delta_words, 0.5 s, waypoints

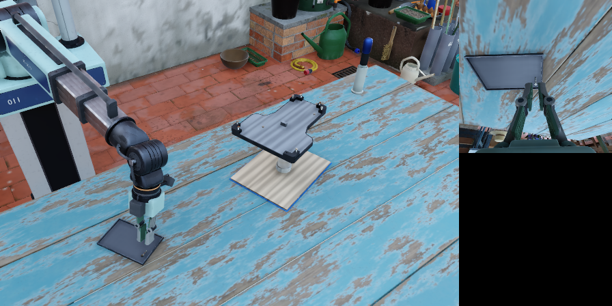R -211 823 643, -11 97 -23, 90 0 -43, 11. Base. Camera 878, 0 65 76, 100 0 0

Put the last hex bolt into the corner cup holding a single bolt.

R left 16 down 31 near 28 cw 4 B500500500
